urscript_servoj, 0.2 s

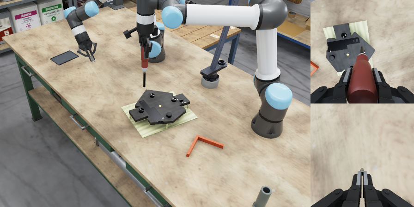R joints -49 9 121 100 70 59, 446 -534 83, -5 58 -81, 91 -31 -28, 2. L joints 42 17 74 90 90 20, 428 -86 329, 0 1 -100, -38 -93 0, 36. Camera 1241 849 1063, -53 -55 -64, -74 67 4
servoj([-0.8562, 0.1575, 2.1178, 1.7475, 1.2181, 1.0319]) # right
rq_move(249) # right
servoj([0.7286, 0.2886, 1.2846, 1.5668, 1.5788, 0.3426]) # left
rq_move(148) # left

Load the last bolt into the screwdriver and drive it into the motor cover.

servoj([-0.8089, 0.1885, 2.1131, 1.5991, 1.1408, 0.8811]) # right
rq_move(255) # right
servoj([0.7894, 0.3795, 1.1510, 1.5274, 1.5721, 0.4030]) # left
rq_move(255) # left
